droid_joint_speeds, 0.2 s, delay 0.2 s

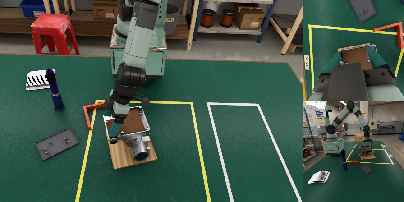R joints -18 43 -21 111 -14 24 90, 473 -93 152, 9 -34 -94, -96 -27 0, 86. Camera 1090 14 869, -72 4 -70, 1 100 5

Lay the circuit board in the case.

[0.00, -0.01, 0.00, 0.01, 0.00, 0.00, 0.00, 0.09]
